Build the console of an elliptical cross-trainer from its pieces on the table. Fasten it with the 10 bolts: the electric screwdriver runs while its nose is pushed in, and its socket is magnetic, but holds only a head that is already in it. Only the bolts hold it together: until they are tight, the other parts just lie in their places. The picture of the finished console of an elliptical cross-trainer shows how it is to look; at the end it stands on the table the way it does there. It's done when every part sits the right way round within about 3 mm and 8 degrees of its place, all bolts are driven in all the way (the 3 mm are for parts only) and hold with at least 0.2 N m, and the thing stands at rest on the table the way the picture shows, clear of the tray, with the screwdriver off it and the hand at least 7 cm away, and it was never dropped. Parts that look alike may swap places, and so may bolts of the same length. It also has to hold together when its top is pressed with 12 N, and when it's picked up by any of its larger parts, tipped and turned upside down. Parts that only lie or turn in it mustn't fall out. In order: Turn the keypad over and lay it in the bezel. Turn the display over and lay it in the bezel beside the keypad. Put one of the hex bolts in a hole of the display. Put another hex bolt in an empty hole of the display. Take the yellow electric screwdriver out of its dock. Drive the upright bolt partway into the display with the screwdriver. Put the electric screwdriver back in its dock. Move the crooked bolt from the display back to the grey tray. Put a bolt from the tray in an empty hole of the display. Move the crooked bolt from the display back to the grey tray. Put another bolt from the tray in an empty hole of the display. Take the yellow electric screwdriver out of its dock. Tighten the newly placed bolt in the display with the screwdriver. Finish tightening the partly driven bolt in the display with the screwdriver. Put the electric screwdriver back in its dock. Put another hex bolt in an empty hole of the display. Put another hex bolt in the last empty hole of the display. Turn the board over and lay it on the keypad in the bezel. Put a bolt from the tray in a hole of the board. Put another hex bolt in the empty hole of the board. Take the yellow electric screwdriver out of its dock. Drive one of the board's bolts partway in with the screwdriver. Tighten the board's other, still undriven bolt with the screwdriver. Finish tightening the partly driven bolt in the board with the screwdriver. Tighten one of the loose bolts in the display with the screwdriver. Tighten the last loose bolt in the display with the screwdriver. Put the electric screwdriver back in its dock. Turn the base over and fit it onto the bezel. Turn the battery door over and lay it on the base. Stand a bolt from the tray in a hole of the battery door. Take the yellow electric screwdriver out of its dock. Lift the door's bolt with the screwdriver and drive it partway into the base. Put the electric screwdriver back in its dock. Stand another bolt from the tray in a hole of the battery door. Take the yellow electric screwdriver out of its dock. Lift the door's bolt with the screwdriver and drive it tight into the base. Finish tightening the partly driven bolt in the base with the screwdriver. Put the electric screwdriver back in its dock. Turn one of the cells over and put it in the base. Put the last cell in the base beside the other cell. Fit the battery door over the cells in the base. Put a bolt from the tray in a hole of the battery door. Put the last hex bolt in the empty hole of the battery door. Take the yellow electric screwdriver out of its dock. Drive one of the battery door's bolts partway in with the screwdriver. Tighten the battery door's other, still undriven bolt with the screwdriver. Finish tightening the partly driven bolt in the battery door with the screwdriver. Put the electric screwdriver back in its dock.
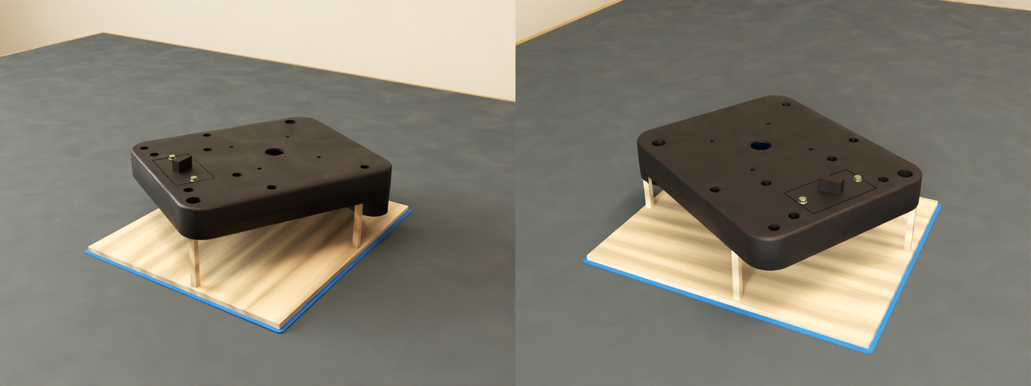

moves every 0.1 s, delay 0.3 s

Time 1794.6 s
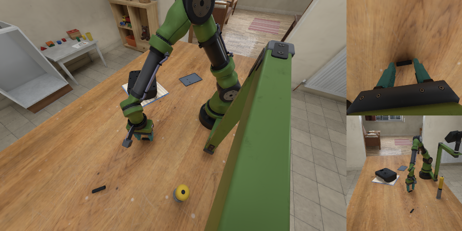C554 R465626308500600500400500509056e510514341

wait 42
R500503500498500500500
R500507501497500500500
R500508500497500501500
R500507500497500501500
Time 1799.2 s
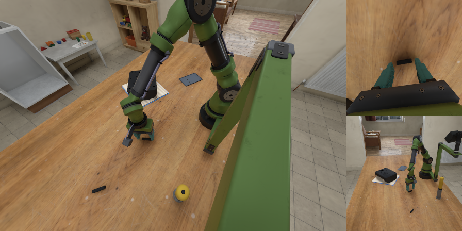C554 R465626309500600499400500509056e510514342

R500505500
R500503500499500500500
R500502500
hold
